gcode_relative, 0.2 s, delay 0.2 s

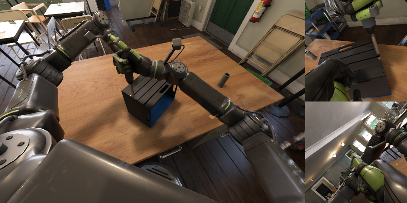R 314 253 402, -81 57 10, 58 80 16, 0, tips 64 95 80, 22 35 62, 6 32 57, -11 29 54, -28 42 70. L 461 305 235, -21 4 -98, 0 100 4, 2, tips 17 -34 106, 18 -60 108, 6 -43 74, -10 -40 66, -21 -39 60. Base. Camera 92 28 609, 56 20 -81, 35 -94 0

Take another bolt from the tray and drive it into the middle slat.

T1 G91 G1 X-0.3 Y-0.5 Z-3.5
T2 G91 G1 X5.2 Y-8.1 Z8.4 A0.2 B0.1 C5.3 S2.6
T2 M100 (thumb) 0.1 1.0 0.0
T2 M100 (index) 0.4 1.2 -0.9
